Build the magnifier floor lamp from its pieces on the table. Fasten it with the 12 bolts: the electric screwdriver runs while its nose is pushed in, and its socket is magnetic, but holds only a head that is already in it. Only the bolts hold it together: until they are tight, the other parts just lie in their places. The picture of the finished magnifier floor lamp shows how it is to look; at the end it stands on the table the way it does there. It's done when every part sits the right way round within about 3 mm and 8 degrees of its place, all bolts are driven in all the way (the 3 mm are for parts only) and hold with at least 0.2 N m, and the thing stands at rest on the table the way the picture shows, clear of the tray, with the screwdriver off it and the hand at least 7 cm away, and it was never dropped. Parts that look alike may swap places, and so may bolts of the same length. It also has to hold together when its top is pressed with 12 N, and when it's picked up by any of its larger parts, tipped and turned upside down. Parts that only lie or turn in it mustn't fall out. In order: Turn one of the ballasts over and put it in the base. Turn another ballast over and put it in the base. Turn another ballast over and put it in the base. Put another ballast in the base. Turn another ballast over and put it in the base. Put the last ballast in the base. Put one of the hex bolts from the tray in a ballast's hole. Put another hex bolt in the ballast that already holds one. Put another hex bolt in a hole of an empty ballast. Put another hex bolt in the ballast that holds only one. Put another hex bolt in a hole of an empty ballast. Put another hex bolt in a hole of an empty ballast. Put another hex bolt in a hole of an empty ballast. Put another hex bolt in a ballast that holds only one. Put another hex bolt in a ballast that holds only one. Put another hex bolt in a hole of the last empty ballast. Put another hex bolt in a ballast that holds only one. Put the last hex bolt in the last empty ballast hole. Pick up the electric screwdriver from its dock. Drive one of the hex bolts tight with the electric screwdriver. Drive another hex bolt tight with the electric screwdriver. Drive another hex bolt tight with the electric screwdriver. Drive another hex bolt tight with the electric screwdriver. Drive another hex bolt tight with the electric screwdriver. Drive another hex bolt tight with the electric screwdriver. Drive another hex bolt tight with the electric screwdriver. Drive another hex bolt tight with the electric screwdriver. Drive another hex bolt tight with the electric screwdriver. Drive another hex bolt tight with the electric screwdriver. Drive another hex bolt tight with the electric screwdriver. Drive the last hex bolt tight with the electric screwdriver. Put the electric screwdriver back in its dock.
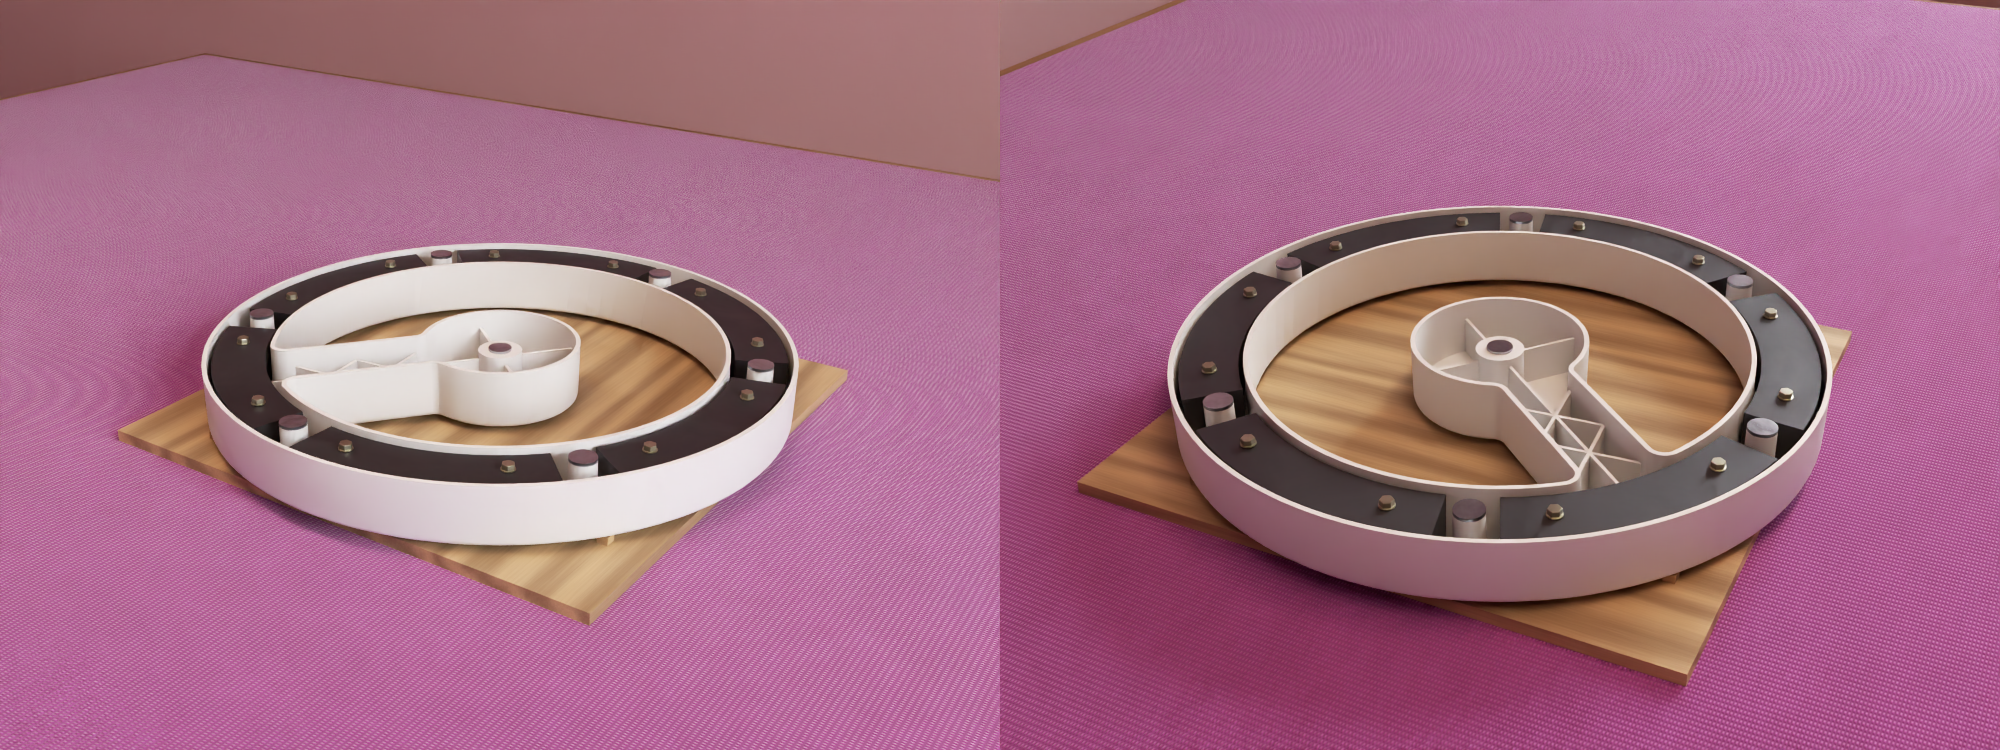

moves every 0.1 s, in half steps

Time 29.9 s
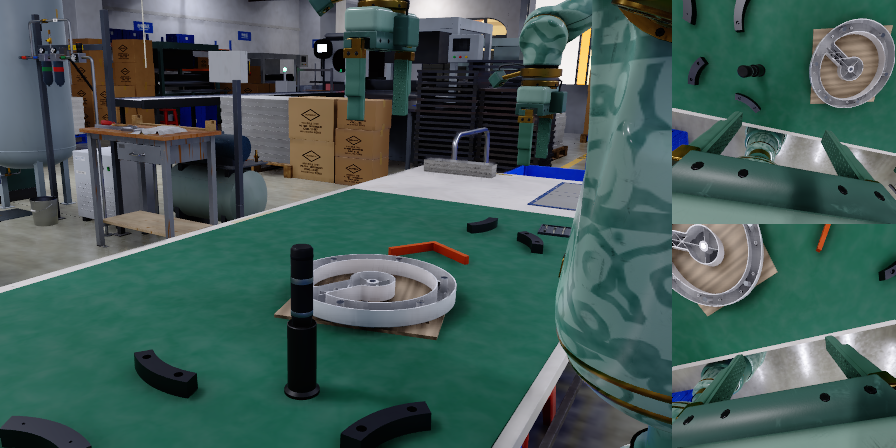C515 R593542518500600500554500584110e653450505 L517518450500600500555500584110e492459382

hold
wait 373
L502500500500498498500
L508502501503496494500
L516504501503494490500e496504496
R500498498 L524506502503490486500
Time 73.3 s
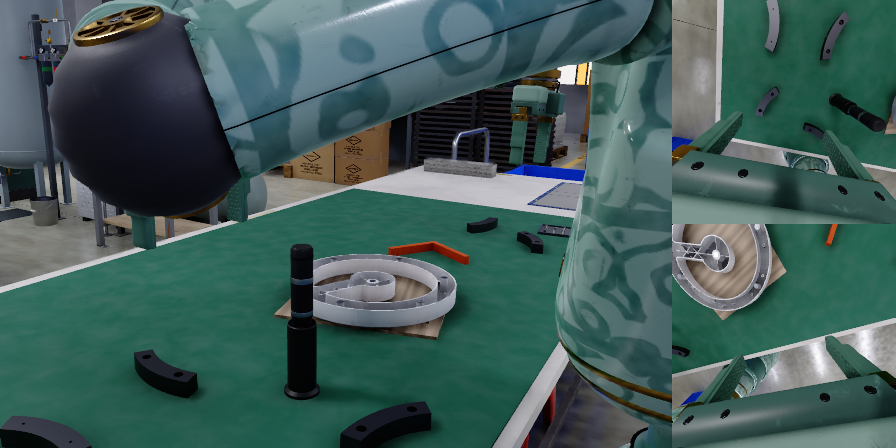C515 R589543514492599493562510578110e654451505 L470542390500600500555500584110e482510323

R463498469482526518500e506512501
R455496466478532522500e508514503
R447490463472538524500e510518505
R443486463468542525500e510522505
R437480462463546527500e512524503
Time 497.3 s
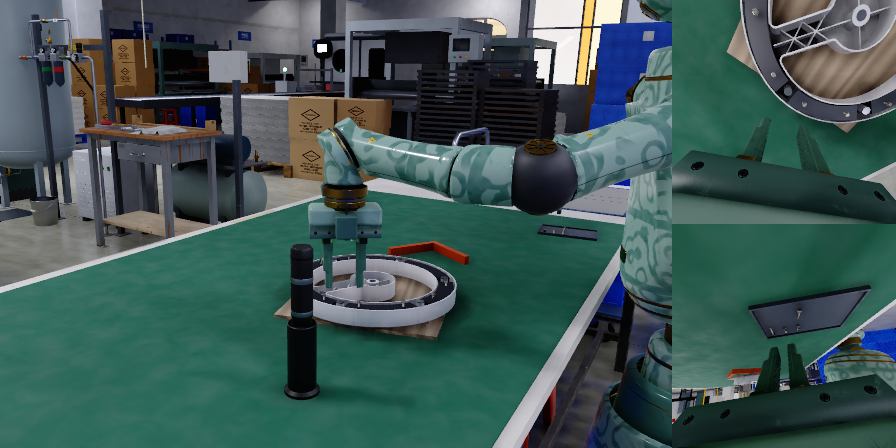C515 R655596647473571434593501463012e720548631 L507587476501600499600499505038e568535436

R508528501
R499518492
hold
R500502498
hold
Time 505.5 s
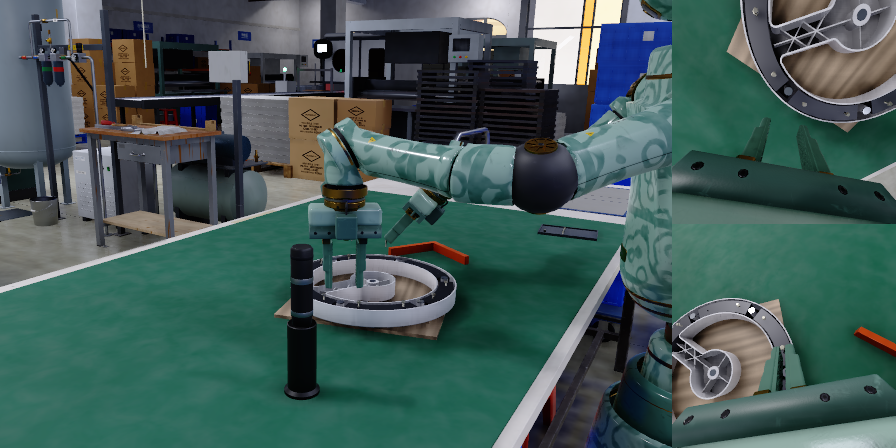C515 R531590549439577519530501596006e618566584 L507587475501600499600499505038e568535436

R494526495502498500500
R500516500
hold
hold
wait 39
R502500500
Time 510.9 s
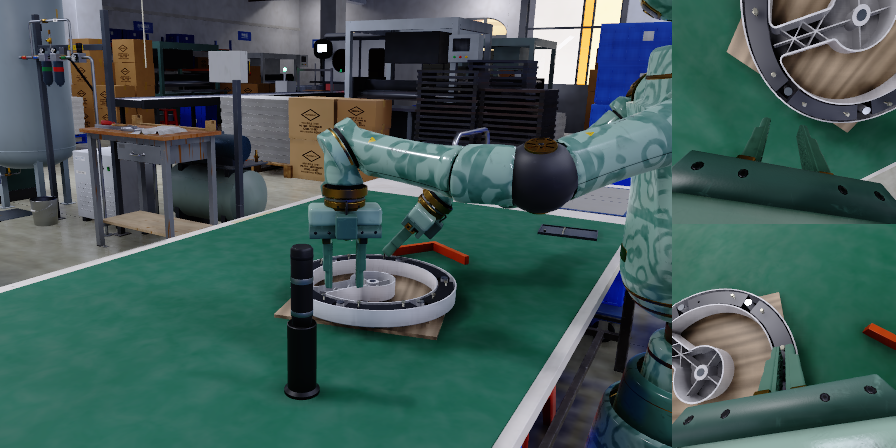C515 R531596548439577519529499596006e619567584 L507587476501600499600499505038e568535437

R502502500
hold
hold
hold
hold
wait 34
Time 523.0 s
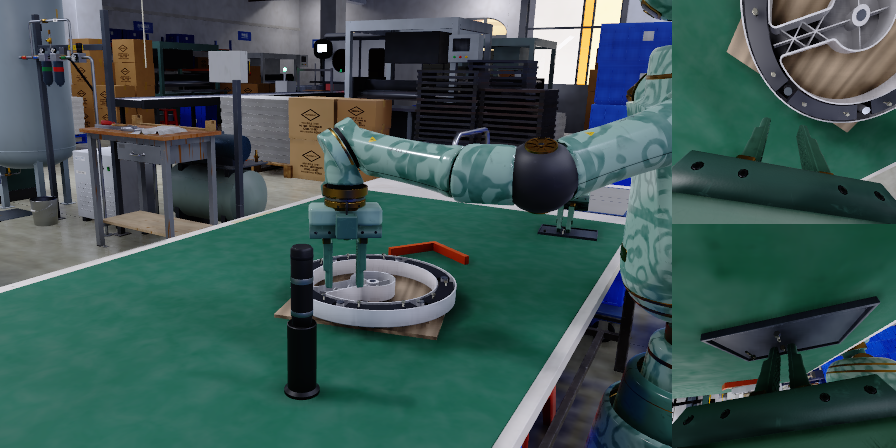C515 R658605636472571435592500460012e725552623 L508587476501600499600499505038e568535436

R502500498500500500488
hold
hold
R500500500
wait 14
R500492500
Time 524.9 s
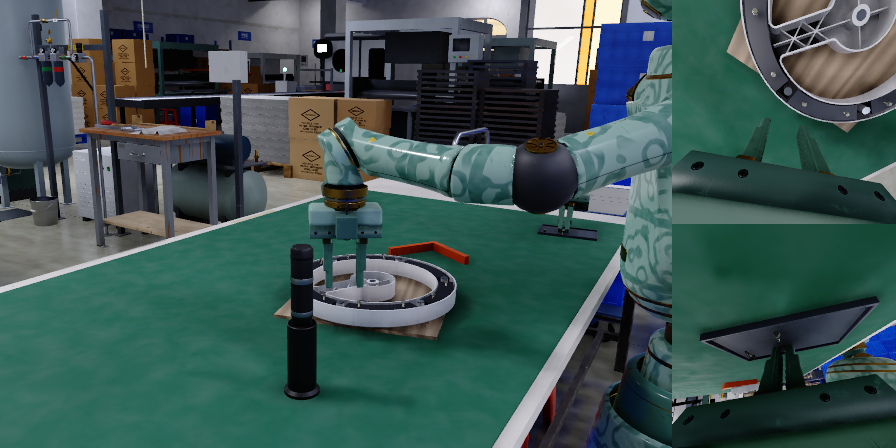C515 R658605636472571435592500460006e725552623 L508587476501600499600499505038e568535436

R500480498
R491466487502500502500e508492497
R476458474504498504500
R460468454507494507500
R444484435509492509500e495524486
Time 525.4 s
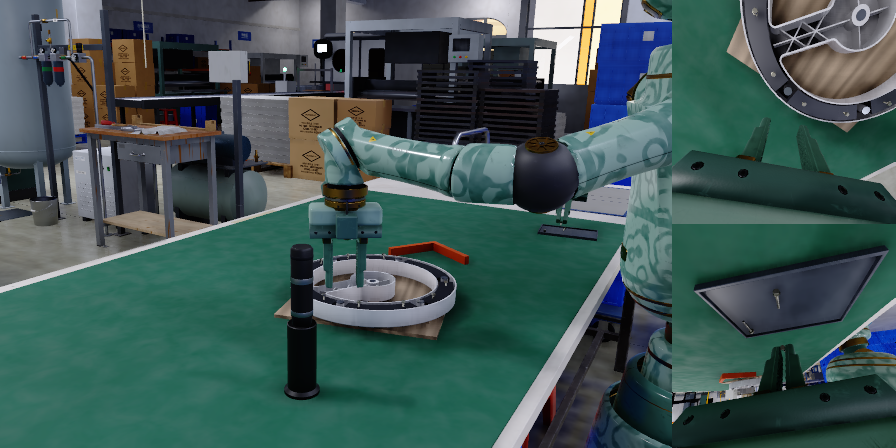C515 R653598630472572437592503462006e727550622 L508586476501600499600499505038e568535437

R434490426509492511500
R431492421511492513500
R433492422511494513500e477538490
R433490424511494513500
R432488426511492511500e462536503
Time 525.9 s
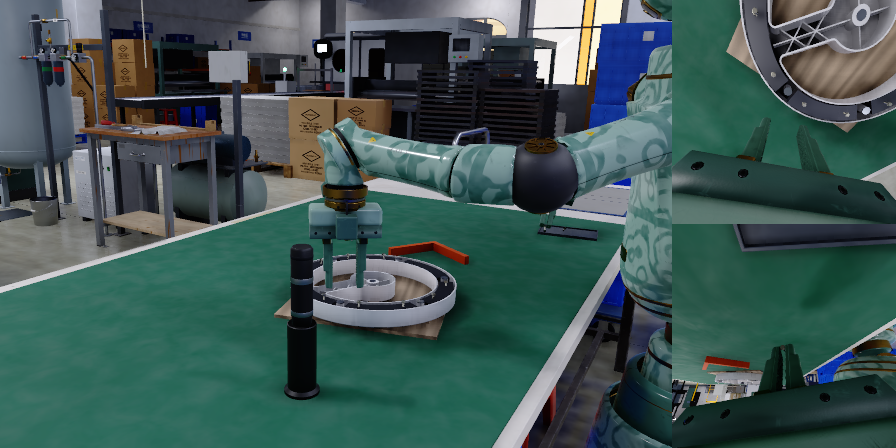C515 R634595609468576443594517470006e721559620 L508587476501600499600499505038e568535437

R434488428511492511500
R436490428511492511500e449534507
R436492426511492511500
R432492426513492511500e427540506
R431492423515490513500
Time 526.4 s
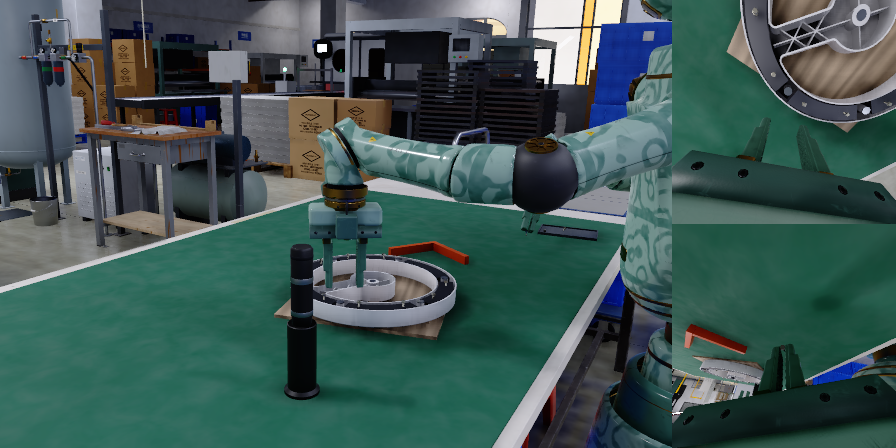C515 R616593588466579449594528481006e705569623 L508587476501600499600499505038e568535437

R431492423515488513500e406544492
R432492426517486514500
R432492428521486516500e398542469
R434492428523484516500
R438492430525482516500e402530455
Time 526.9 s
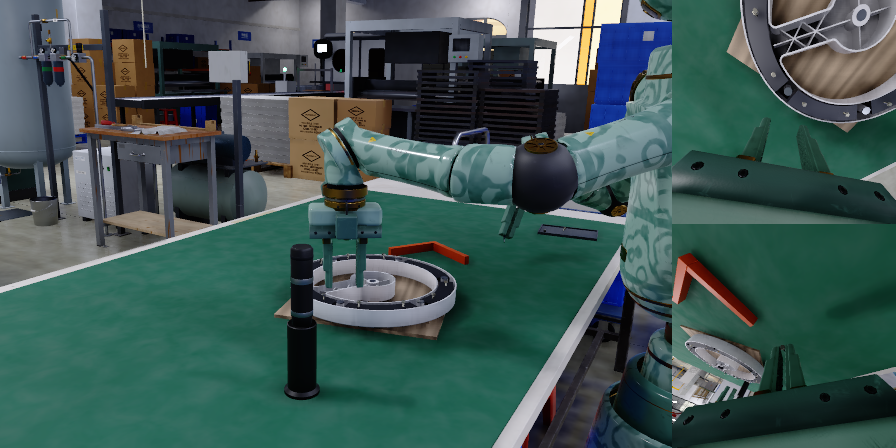C515 R597591568461582459591542500006e677580617 L507587476501600499600499505038e568535437

R439492436527480516500
R445492441527480516500
R449496443527480516500
R454498450529480515500
R458496456529480515500
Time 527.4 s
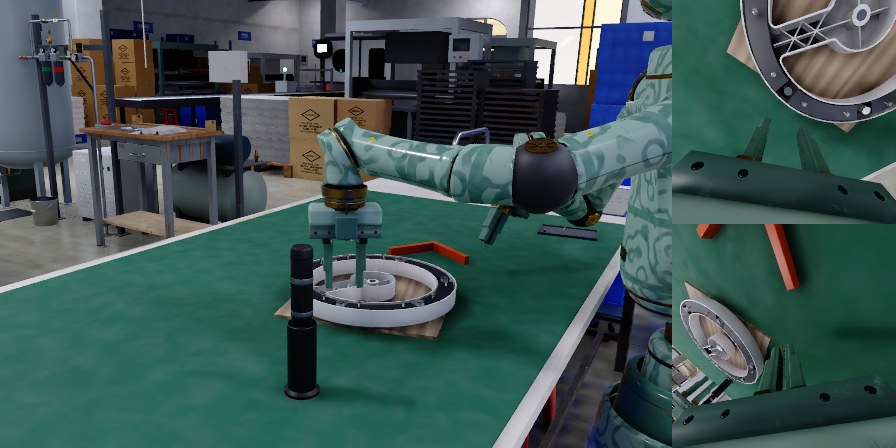C515 R582590551455585473581552529006e654583605 L507587476501600499600499505038e568535437

R461496460527480512500
R465496465527480512500
R467496467529480511500
R471494469529480511500
R472494471529480511500
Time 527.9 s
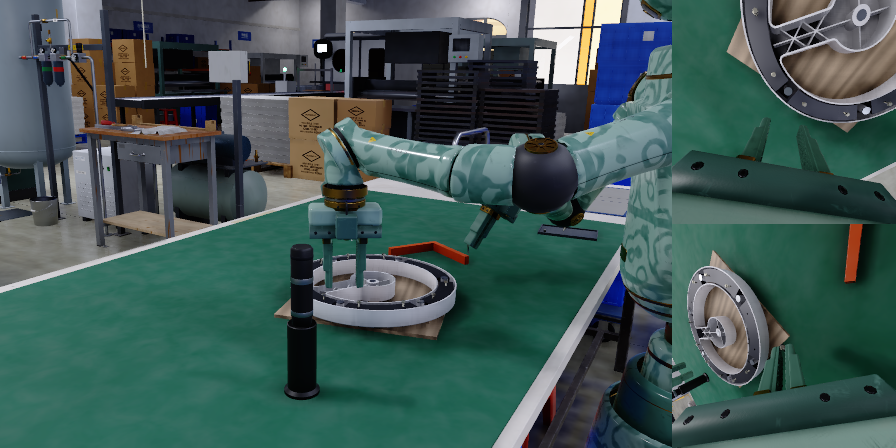C515 R573589542450586486568549554006e640580596 L507587476501600499600499505038e568535437

R476496474529480509500
R476496474529480509500
R474494474530480507500
R474492476528482506500
R474492476530482507500
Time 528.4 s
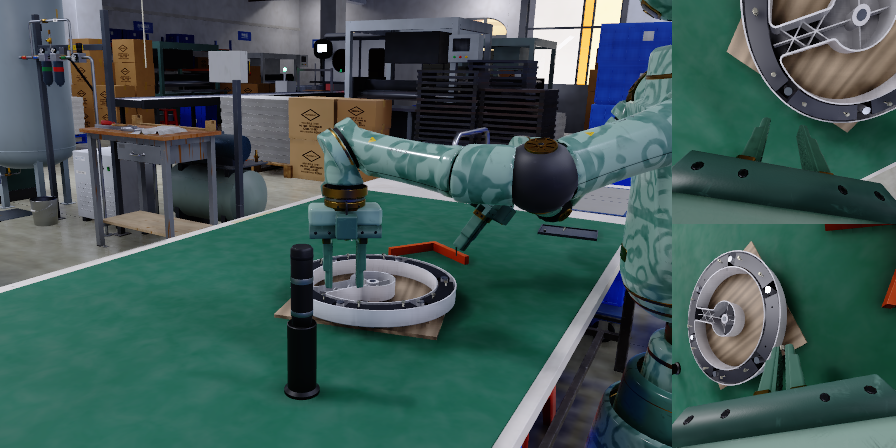C515 R565588534444583501550532580006e630576589 L507587476501600499600499505038e568535437

R476494476530480505500
R476494474530480503500
R478494474530482503500
R478496474530482503500
R480508480524486502500
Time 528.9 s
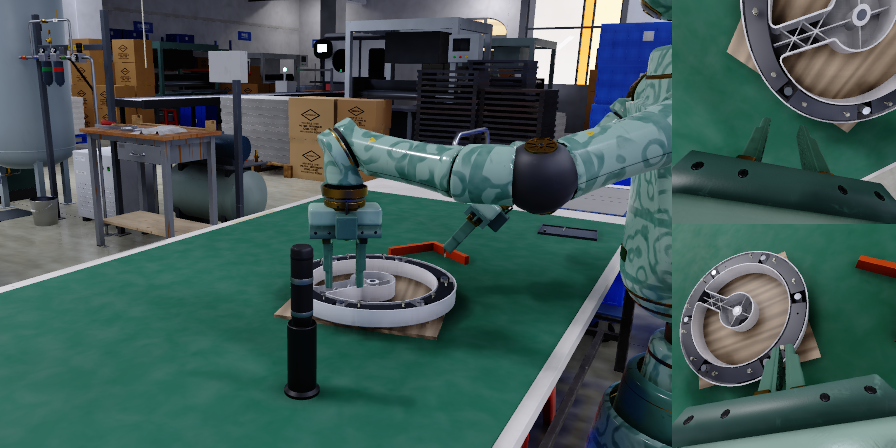C515 R558587527440579515534508594006e621569580 L507587476501600499600499505038e568535437

R485522487518490502500
R495526491510492501500e490488503
R500520496
R502514500
hold
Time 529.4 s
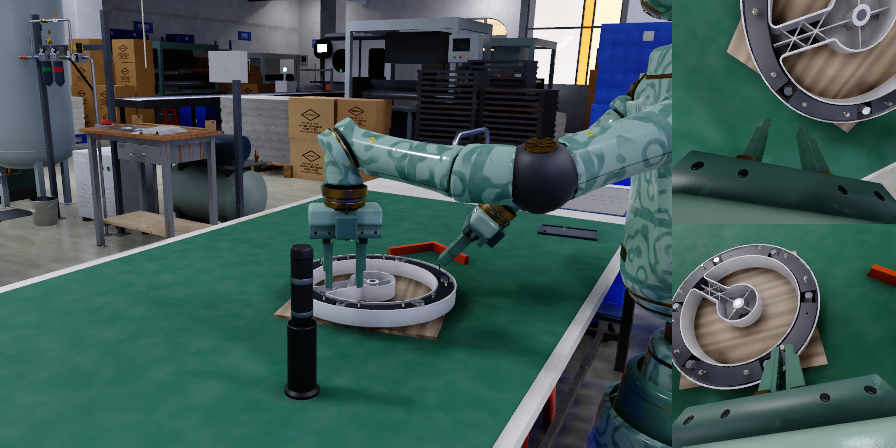C515 R556593525439577519529499596006e619567580 L507587476501600499600499505038e568535437

hold
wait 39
R500500500
R500502500
R500506498
R500506498
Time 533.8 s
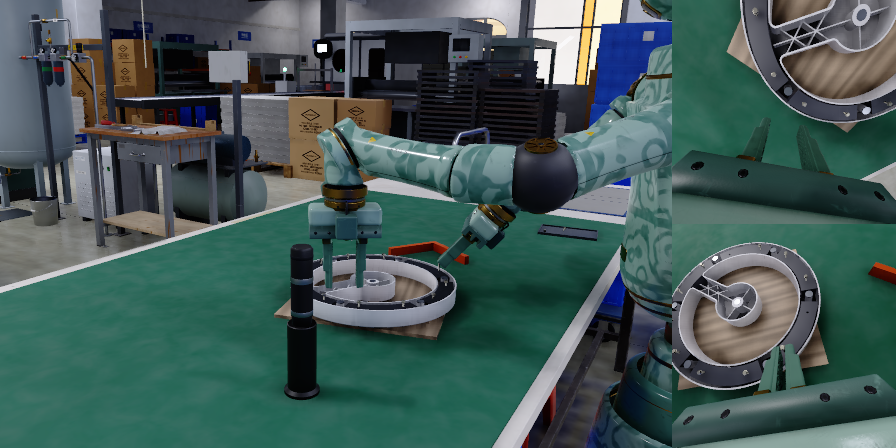C515 R556594525439577519529500596006e619567580 L507587476501600499600499505038e568535437

R500504498
R500504500
R500504500
hold
R502502500
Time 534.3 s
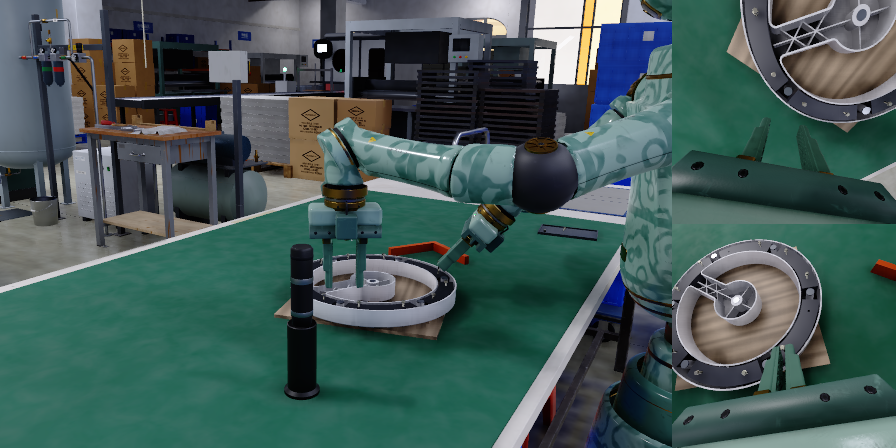C515 R556595525439577519529500596006e619567580 L507587476501600499600499505038e568535437

R502504500
R500504500
R500502500
hold
R500500500
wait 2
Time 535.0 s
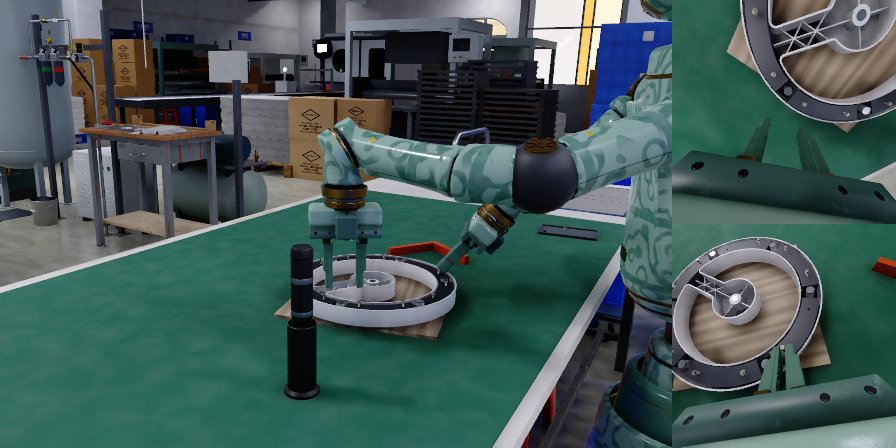C515 R556596525439577519529500596006e619567580 L507587476501600499600499505038e568535437

hold
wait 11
R502500500500500500515
R502500500500500500506
hold
hold
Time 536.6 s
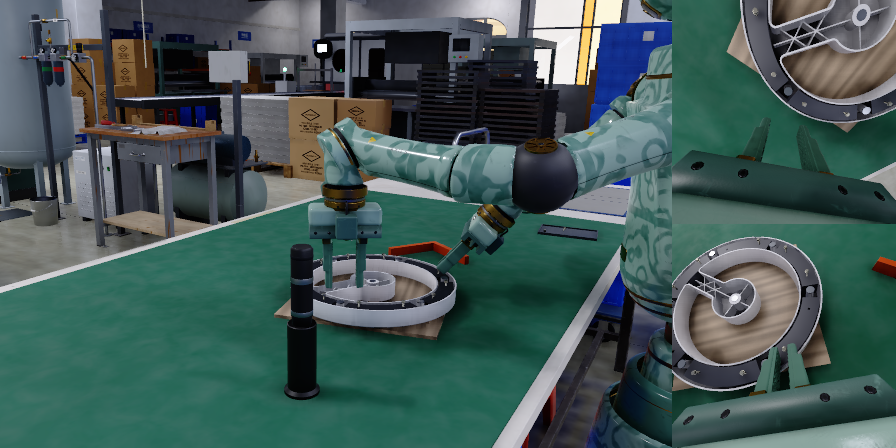C515 R556596525439577519529500596012e619567580 L507587476501600499600499505038e568535437

R500494500
R502482500
R506472505496502502500
R513470513488508501500
R520474522480514500500
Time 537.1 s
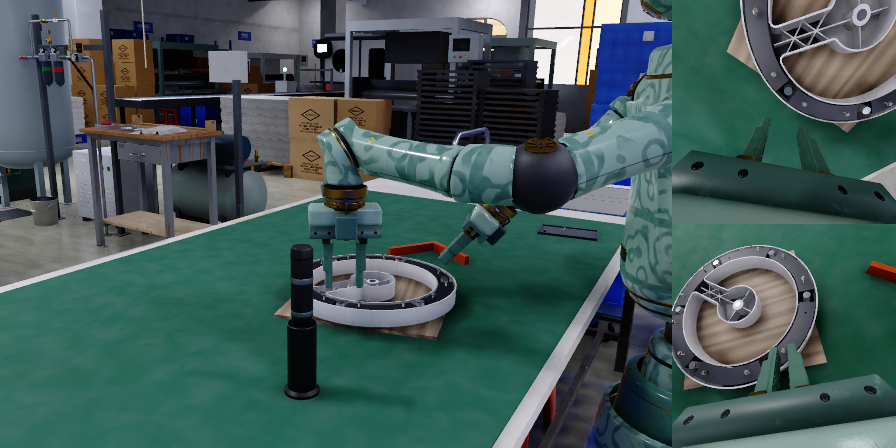C515 R557591526439578517531504595012e620568581 L507587475501600499600499505038e568535437

R526488526474518500500e524520528
R528500529472520499500
R528500529470520499500
R529500531468520497500
R527502531470520497500
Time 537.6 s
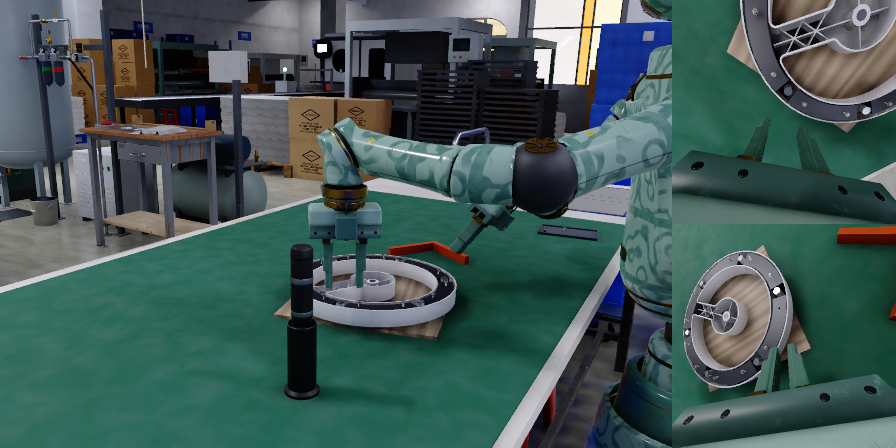C515 R564590534442581505548529583012e629575589 L507587475501600499600499505038e568535437

R525502530470520497500
R527500531470522495500e537518531
R530500529470522493500
R531502531470520493500
R531504533470520493500
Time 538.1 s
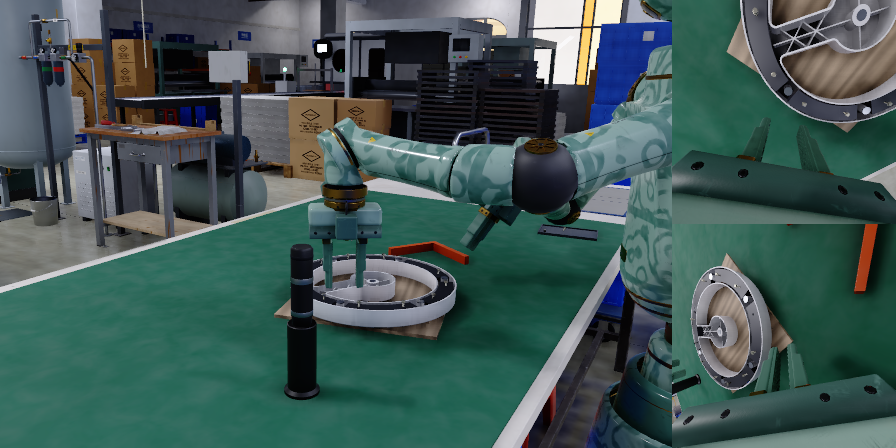C515 R571590542445583493563546563012e640580597 L507587476501600499600499505038e568535436

R531502533472520494500
R533502535473522492500
R535502537471522491500
R537500539471520491500
R540500542473520490500
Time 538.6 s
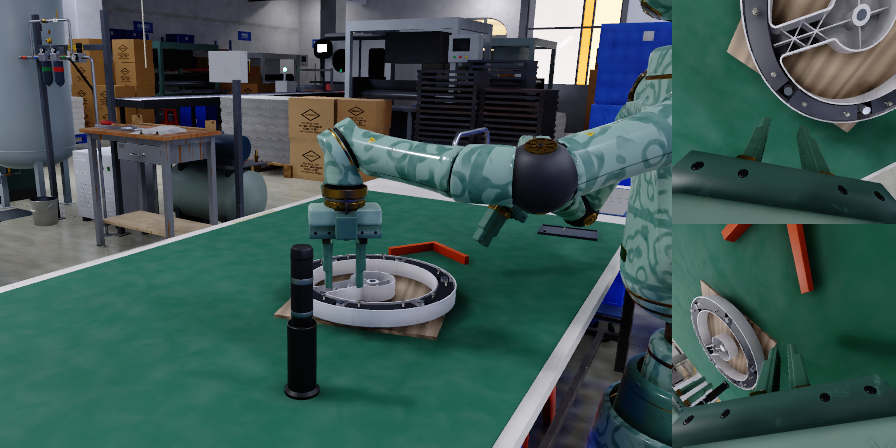C515 R581590553449583478578555531012e655583606 L507587476501600499600499505038e568535436

R544500546473520488500
R547500552471520487500
R553502559471522487500
R559502563473520488500
R562502568473520486500
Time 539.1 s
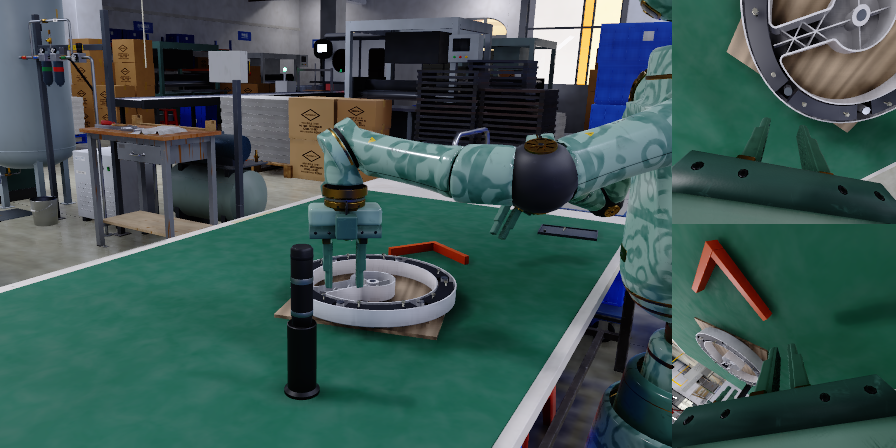C515 R595590568454582465587549499012e677578620 L507587476501600499600499505038e568535436

R562504574475518486500
R565506578477516486500e609438540
R565506580481514488500
R565506580483512490500e600440509
R565506576485512491500e587454492
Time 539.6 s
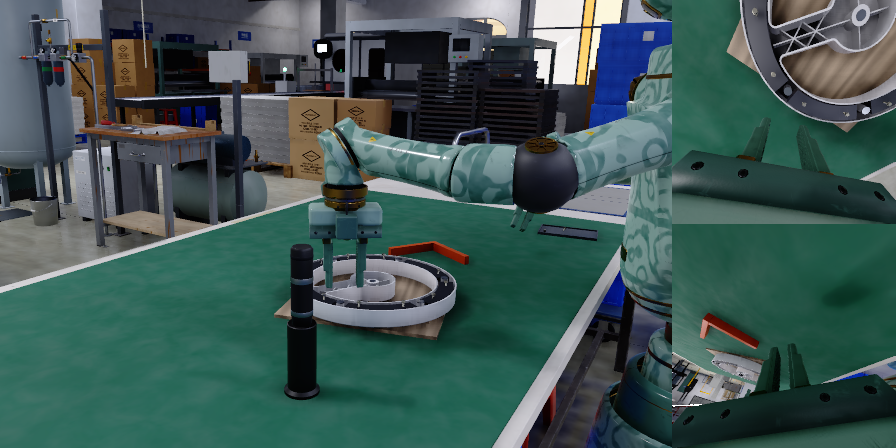C515 R613592590457578455590536477012e707562629 L508587476501600499600499505038e568535437

R567504576487510489500
R567502576489508491500e566466478
R567502576491508491500
R571502579489508491500e548474476
R569502579489508491500
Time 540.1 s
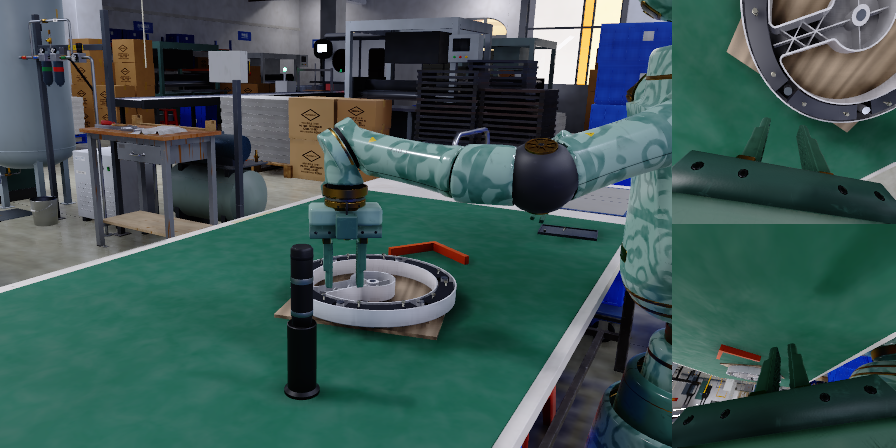C515 R631592612459576450590525465012e725552623 L508587475501600499600499505038e568535436

R567504578489508489500
R567506578489508489500e518476496
R567506578489508491500
R567508578489506491500
R567508576489506489500
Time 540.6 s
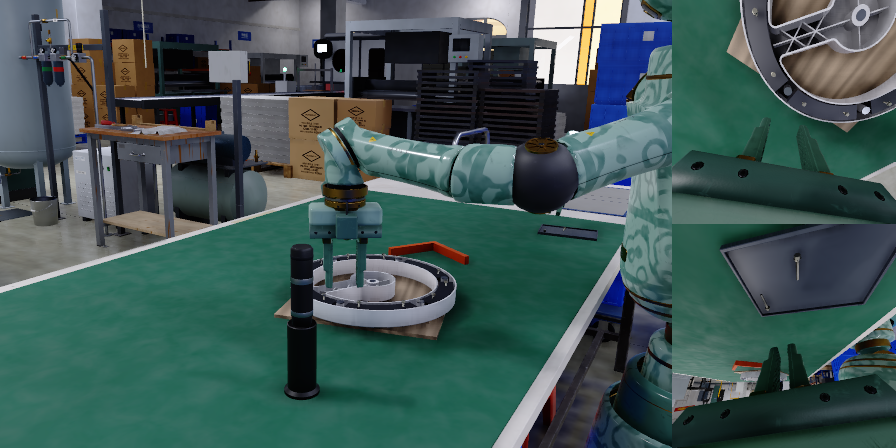C515 R650592634461573445589514456012e730544623 L508587476501600499600499505038e568535436

R567506576489508489500e497476516
R569504577491508489500
R564512568491506491500
R550526551491504491500
R532534527495504491500
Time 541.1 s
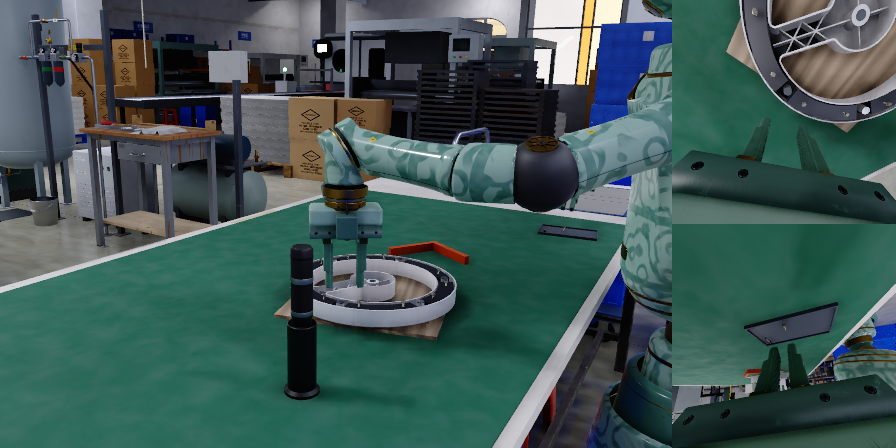C515 R666595653463571440586502449012e727538629 L508587476501600499600499505038e568535437

R514532503
R501522492500500498500
hold
hold
hold
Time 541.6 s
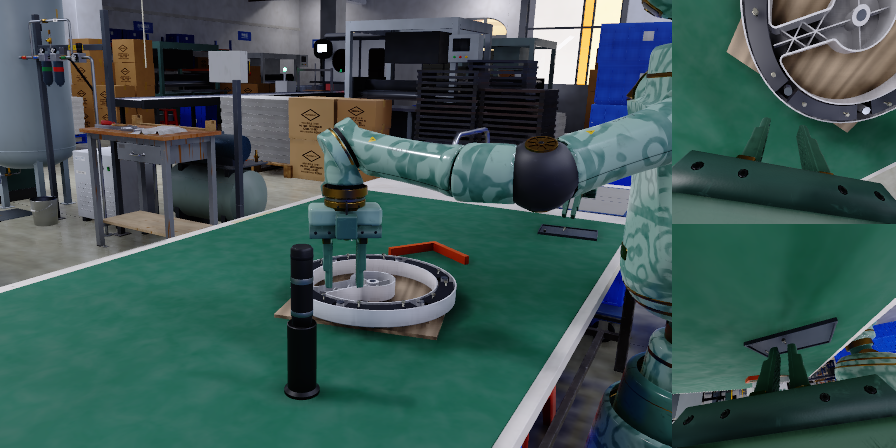C515 R667599653464571440586500448012e726539629 L507587476501600499600499505038e568535437

R502500498
hold
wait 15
R500500498
R495504491
R490510481500498500500
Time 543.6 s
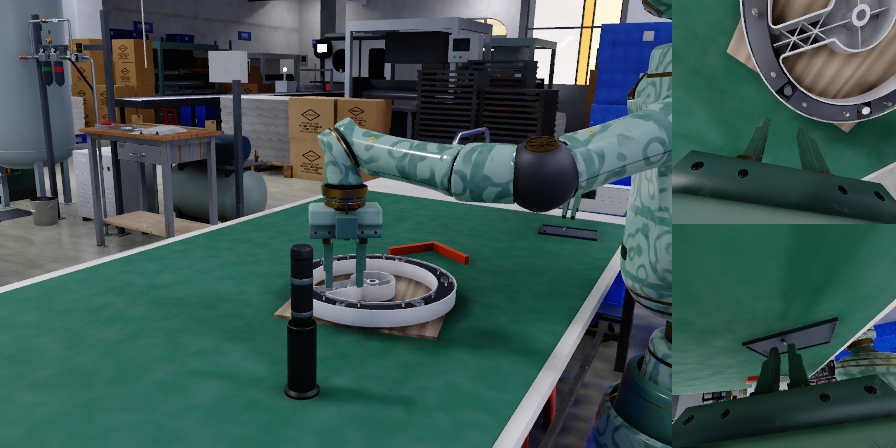C515 R666600652464571440586499449012e727540629 L508587476501600499600499505038e568535437

R482514472500496500500e501518492
R479516470500496500500
R486516477500496500500
R493514487
R498514496
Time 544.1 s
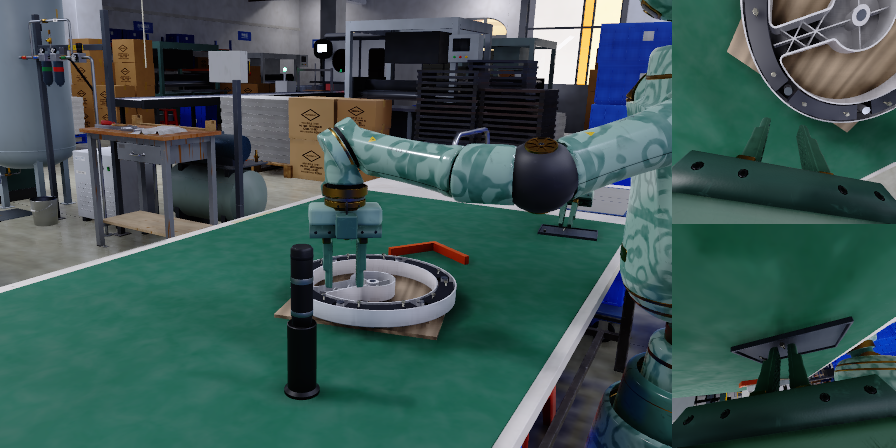C515 R662605646466571438587499451012e726543627 L508586476501600499600499505038e568535436

R500508500
hold
R500502498500500500488
hold
hold
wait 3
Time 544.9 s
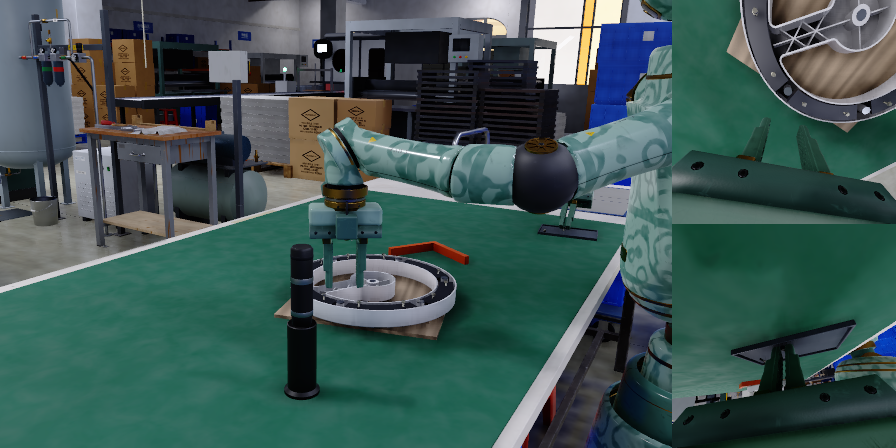C515 R662606646466571438587499451006e726544627 L508587476501600499600499505038e568535437

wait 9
R502500500
R500492500
R498480498
R489466489504498504500
R476458480507494509500
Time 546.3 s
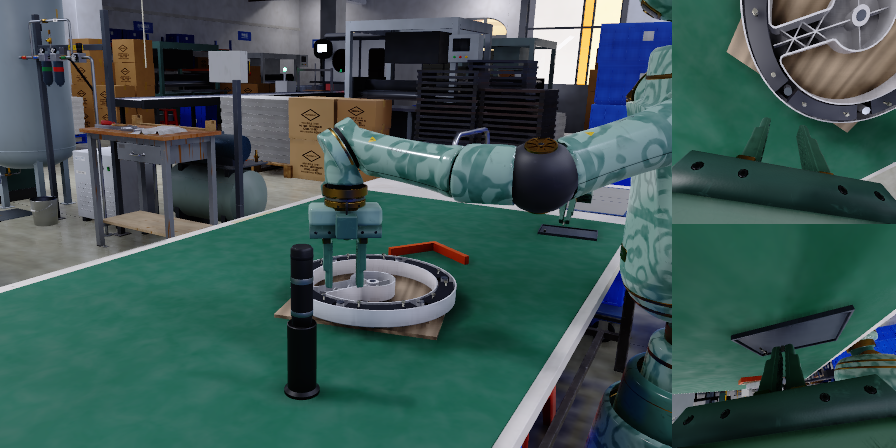C515 R660600645465572440588502452006e727542627 L508586476501600499600499505038e568535436

R459468464515488513500
R444482449520484518500e506532474
R437490440522484520500
R437494440524484520500
R437494440524482520500
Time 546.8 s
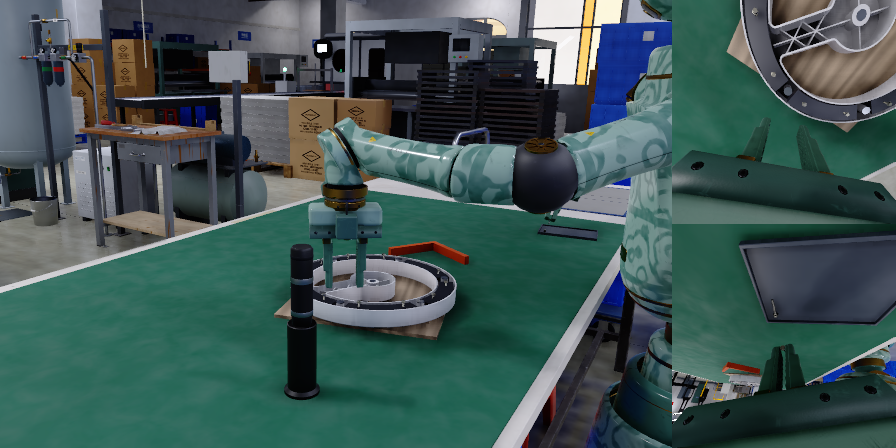C515 R644596630462577450592526469006e729549621 L508587476501600499600499505038e568535436

R437492442524482520500e485538487
R435492442526482518500
R435494442526482518500
R435494440527480516500e466536501
R435494440525480516500
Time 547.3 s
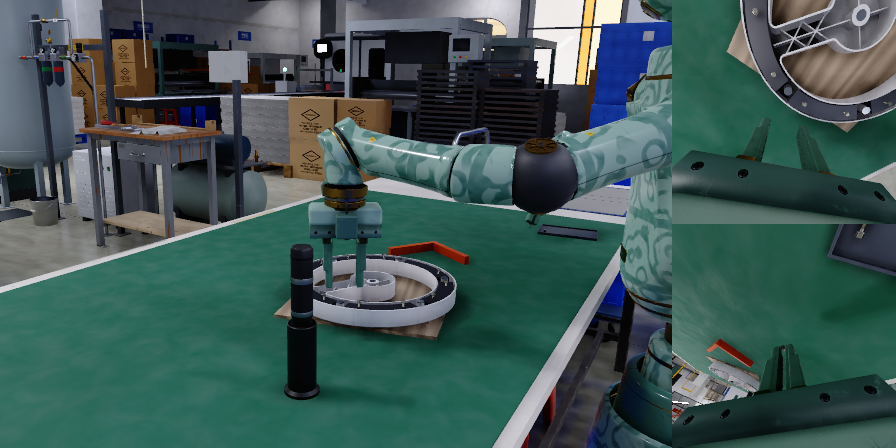C515 R626595613457582462589545495006e722559620 L508586476501600499600499505038e568535436

R433496440527480516500
R435496442527480514500e444532515
R433492440527480514500
R435490440527480512500e425534513
R435492442527480512500
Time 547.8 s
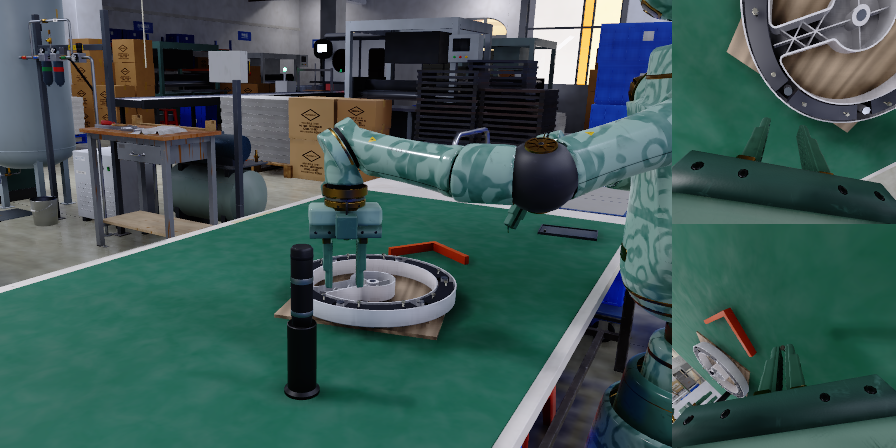C515 R608593596452584475580554525006e705567625 L507586476501600499600499505038e568535437

R435494444527480512500
R435496442527480510500e401546485
R431496442529480509500
R431494440529480509500
R433490440529480509500
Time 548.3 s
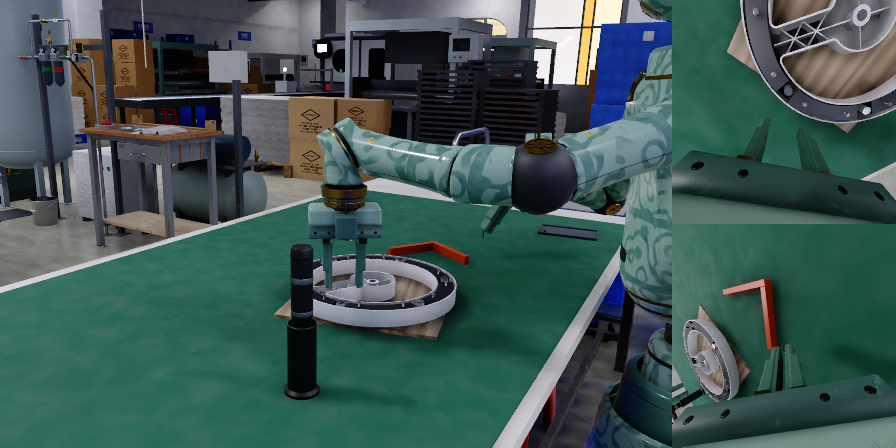C515 R589592580447584488568550554006e677578620 L507587476501600499600499505038e568535436

R435490440529480509500e404524447
R437492442528480506500
R437494440530480507500
R437492440530480507500
R435492438530480505500
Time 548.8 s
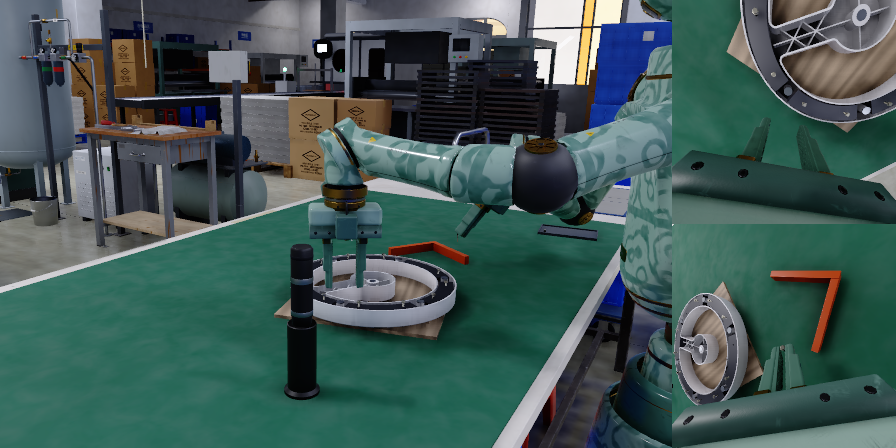C515 R572590565443582500554537576006e651582605 L507587476501600499600499505038e568535436

R433494440530480503500
R435494440530480503500
R437492440530480503500
R439490444530480503500e429464460
R441492446528482501500
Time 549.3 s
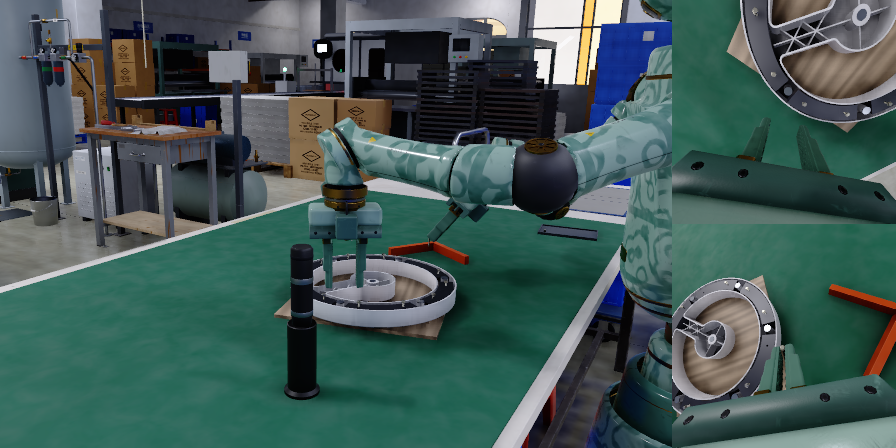C515 R552587547440578515535510593006e630575591 L507587475501600499600499505038e568535436

R450506457522486500500
R465522469516488501500
R483528484508492501500
R494526495
R500516500
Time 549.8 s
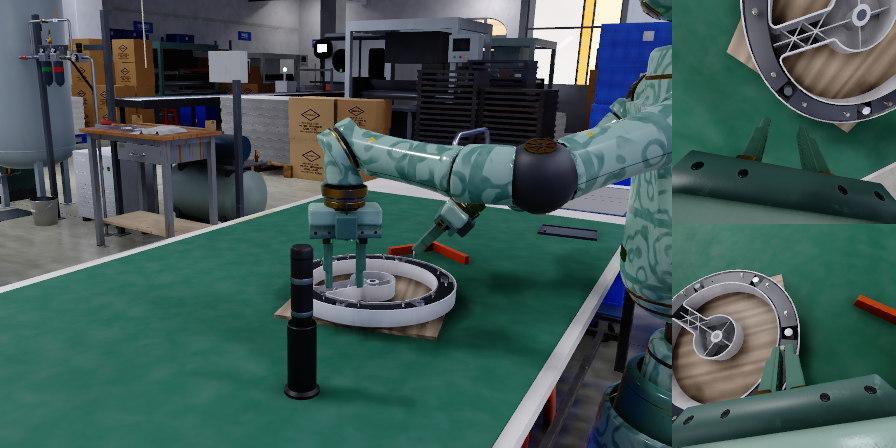C515 R545593541438576519529500596006e622570585 L507587476501600499600499505038e568535436

R502506500
hold
hold
hold
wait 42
R502504500498500500500
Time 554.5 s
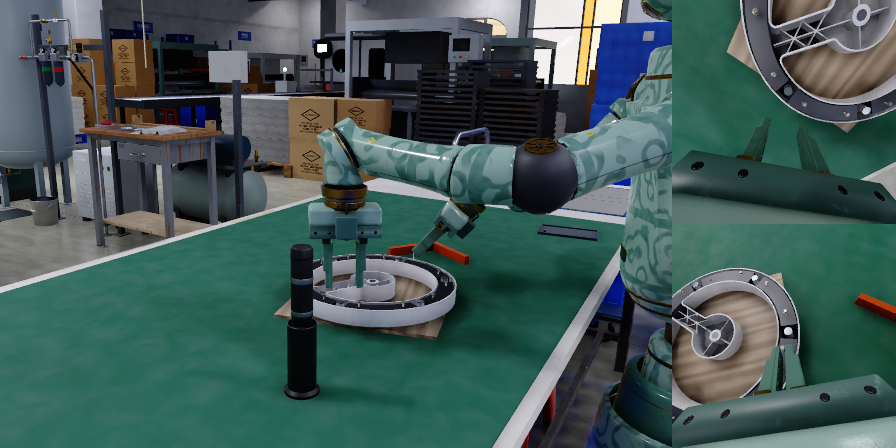C515 R546593541438576518529500596006e623570586 L507587476501600499600499505038e568535436

R502506502496500502500
R502506502
R500506500498500500500
R500504500e497496506
R500502500
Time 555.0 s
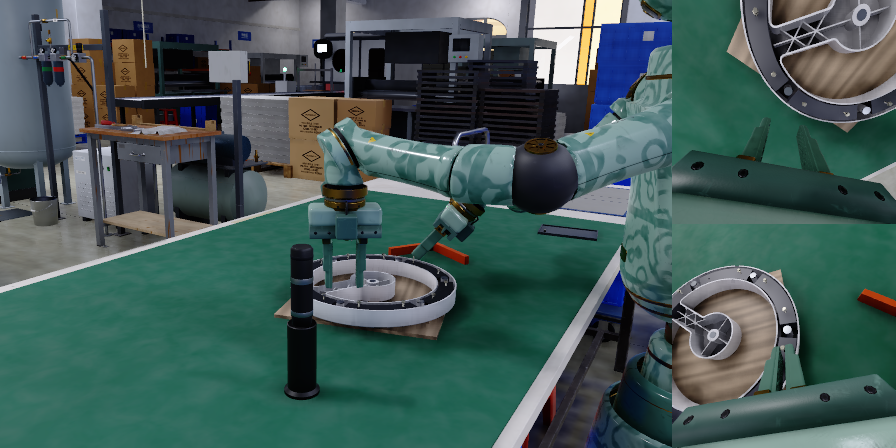C515 R546595541438577517529502596006e623570587 L507587475501600499600499505038e568535436

R502502500
R502504500
R500504500
R502504500
R502502500
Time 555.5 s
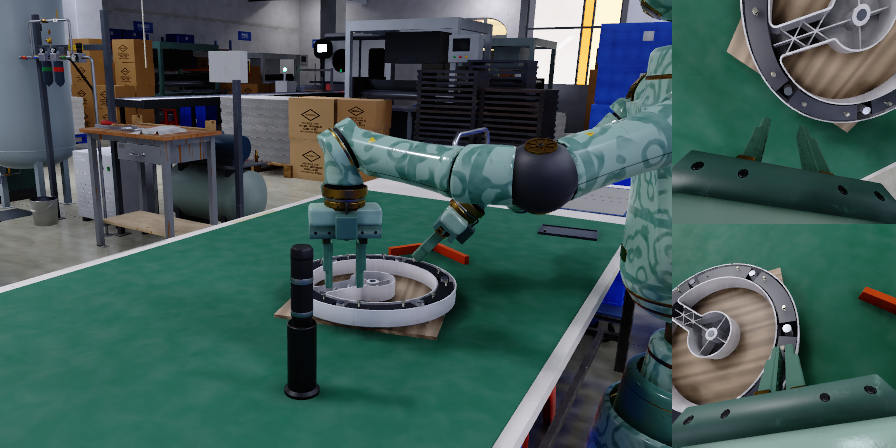C515 R546596541438577517529502596006e623571587 L507587475501600499600499505038e568535436

hold
R500500500
hold
hold
hold
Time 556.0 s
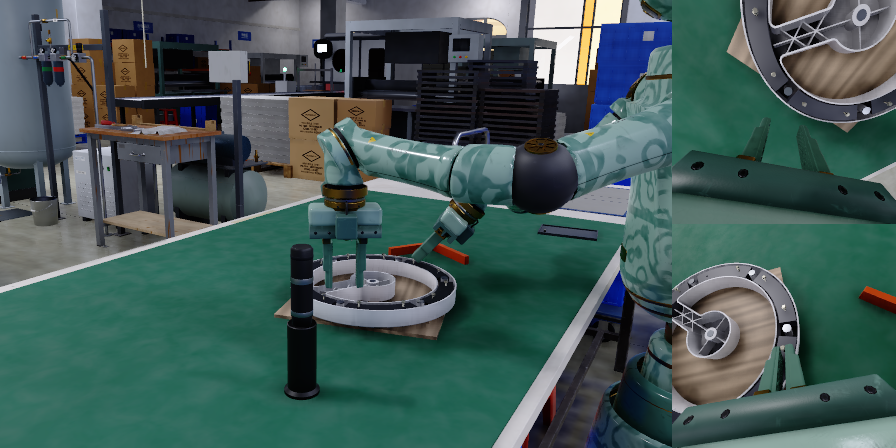C515 R546596541438577517529502596006e623571587 L507587476501600499600499505038e568535436

hold
hold
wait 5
R502500500500500502515
R502500500500500502506
R502498500500500500500
